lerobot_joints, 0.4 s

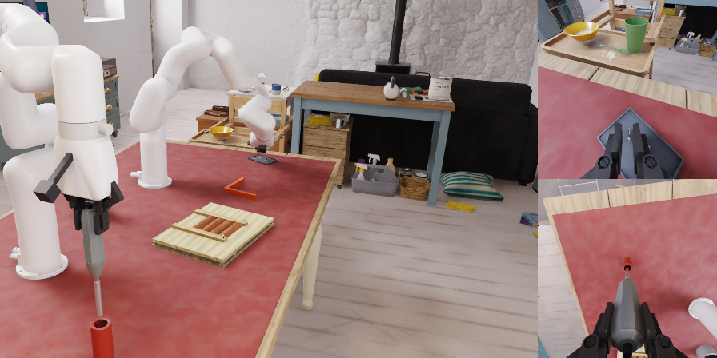R joints -14 -5 -24 105 -2 79 59, 415 -618 327, 0 0 -100, -99 11 0, 33. L joints -5 26 -34 129 -72 37 138, 366 732 62, -27 74 -62, 94 34 -1, 13. Camera 899 -1329 713, -22 91 -35, 97 25 4
{"right_j1.pos": -13.5, "right_j2.pos": -4.7, "right_j3.pos": -24.3, "right_j4.pos": 105.4, "right_j5.pos": -2.0, "right_j6.pos": 79.2, "right_j7.pos": 59.1, "right_grip.pos": 37, "left_j1.pos": -5.4, "left_j2.pos": 25.8, "left_j3.pos": -34.0, "left_j4.pos": 129.1, "left_j5.pos": -72.3, "left_j6.pos": 37.3, "left_j7.pos": 137.6, "left_grip.pos": 15}

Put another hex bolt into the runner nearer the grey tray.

{"right_j1.pos": -13.5, "right_j2.pos": -4.7, "right_j3.pos": -24.3, "right_j4.pos": 105.2, "right_j5.pos": -2.1, "right_j6.pos": 79.3, "right_j7.pos": 59.1, "right_grip.pos": 22, "left_j1.pos": -6.6, "left_j2.pos": 29.9, "left_j3.pos": -34.1, "left_j4.pos": 127.6, "left_j5.pos": -74.2, "left_j6.pos": 34.5, "left_j7.pos": 140.5, "left_grip.pos": 15}
